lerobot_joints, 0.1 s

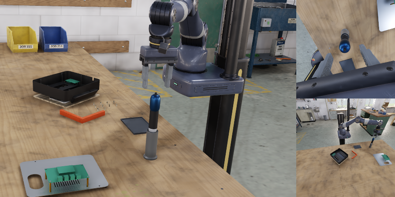R joints -51 67 18 0 94 142, 478 516 265, 1 0 -100, 100 -2 1, 67. Torso joints 528. Base. Camera 1029 1664 664, -39 -86 -33, -92 39 8
{"j1.pos": -51.0, "j2.pos": 67.1, "j3.pos": 18.2, "j4.pos": -0.2, "j5.pos": 94.4, "j6.pos": 142.2, "grip.pos": 61, "t1.pos": 527.6, "forward.pos": 0.0, "left.pos": 0.0, "turn_left.pos": 0.0}

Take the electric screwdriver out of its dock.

{"j1.pos": -51.0, "j2.pos": 66.9, "j3.pos": 20.4, "j4.pos": -0.3, "j5.pos": 92.7, "j6.pos": 142.2, "grip.pos": 53, "t1.pos": 527.6, "forward.pos": 0.0, "left.pos": 0.0, "turn_left.pos": 0.0}
